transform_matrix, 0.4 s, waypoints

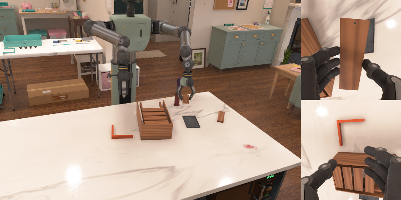R 700 -254 1015, 21 -4 -98, -95 24 -21, 52, tips 0 -36 145, 23 33 146, 0 34 147, -23 33 147. L 725 179 939, 14 -3 -99, 50 86 5, 39, tips 0 29 144, 23 -27 146, 0 -27 146, -23 -27 146. Base. Camera 2082 -688 1729, -81 36 -46, 38 92 5
right matrix: -0.240 -0.948 0.208 0.700 -0.971 0.237 -0.039 -0.254 -0.013 -0.212 -0.977 1.015; gripper: 0.052; thumb: 0.000 -0.036 0.145; index: 0.023 0.033 0.146; middle: 0.000 0.034 0.147; ring: -0.023 0.033 0.147
left matrix: -0.853 0.503 0.141 0.725 0.504 0.863 -0.026 0.179 -0.135 0.049 -0.990 0.939; gripper: 0.039; thumb: 0.000 0.029 0.144; index: 0.023 -0.027 0.146; middle: 0.000 -0.027 0.146; ring: -0.023 -0.027 0.146
base: 0.000 0.000 0.000

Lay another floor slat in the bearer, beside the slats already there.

right matrix: -0.239 -0.948 0.209 0.700 -0.971 0.236 -0.040 -0.254 -0.011 -0.212 -0.977 1.015; thumb: 0.000 -0.035 0.145; ring: -0.023 0.034 0.147
left matrix: -0.500 0.849 0.170 0.717 0.858 0.513 -0.041 0.085 -0.122 0.126 -0.985 0.942; gripper: 0.024; thumb: 0.000 0.020 0.142; index: 0.023 -0.022 0.145; middle: 0.000 -0.022 0.145; ring: -0.023 -0.023 0.145
